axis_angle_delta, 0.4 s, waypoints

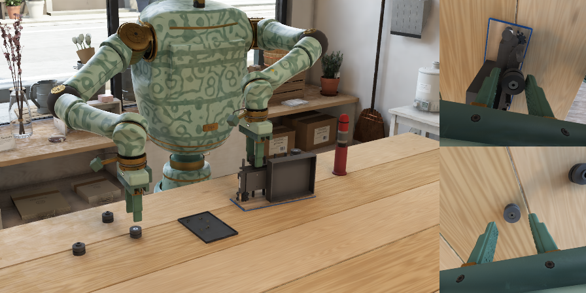R 487 -442 70, 0 0 -100, -99 14 0, 46. L 460 -49 122, 0 1 -100, -99 14 0, 37. Base. Camera 1655 -979 680, -78 53 -32, 56 83 1

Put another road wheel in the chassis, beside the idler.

right position: 0.1 0.0 -0.9
left position: 0.0 0.1 0.7; rotation: -0.35 -0.91 -0.23 0.2
base: 0.0 0.0 0.0
